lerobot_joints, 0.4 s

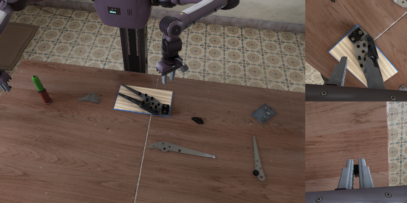R joints 93 63 -121 56 -67 17 89, 480 -576 80, 0 1 -100, -6 -100 -1, 9. L joints 133 60 -127 119 -80 17 7, 424 276 252, 4 -1 -100, 68 -74 3, 31. Torso joints 724. Base. Camera 1206 315 1170, -57 -8 -81, -15 99 1
{"right_j1.pos": 93.5, "right_j2.pos": 63.4, "right_j3.pos": -120.9, "right_j4.pos": 56.0, "right_j5.pos": -67.1, "right_j6.pos": 16.9, "right_j7.pos": 89.0, "right_grip.pos": 8, "left_j1.pos": 132.7, "left_j2.pos": 60.0, "left_j3.pos": -126.7, "left_j4.pos": 119.1, "left_j5.pos": -79.8, "left_j6.pos": 17.0, "left_j7.pos": 7.2, "left_grip.pos": 28, "t1.pos": 724.0, "forward.pos": 0.0, "left.pos": 0.0, "turn_left.pos": 0.0}

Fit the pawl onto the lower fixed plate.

{"right_j1.pos": 107.1, "right_j2.pos": 65.6, "right_j3.pos": -121.9, "right_j4.pos": 62.6, "right_j5.pos": -80.2, "right_j6.pos": 16.6, "right_j7.pos": 85.7, "right_grip.pos": 0, "left_j1.pos": 128.7, "left_j2.pos": 57.3, "left_j3.pos": -122.0, "left_j4.pos": 131.7, "left_j5.pos": -68.1, "left_j6.pos": 5.8, "left_j7.pos": 14.9, "left_grip.pos": 28, "t1.pos": 724.2, "forward.pos": 0.0, "left.pos": 0.0, "turn_left.pos": 0.0}
